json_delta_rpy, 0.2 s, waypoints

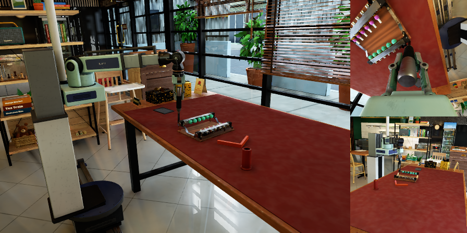R 495 -431 219, 0 2 -100, -90 43 1, 29. Base. Camera -263 -1731 593, 46 83 -31, 87 -50 -4

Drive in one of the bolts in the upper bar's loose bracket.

{"arm": {"position": {"x": -0.2, "y": -0.4, "z": 3.0}, "grip": 0.00}}
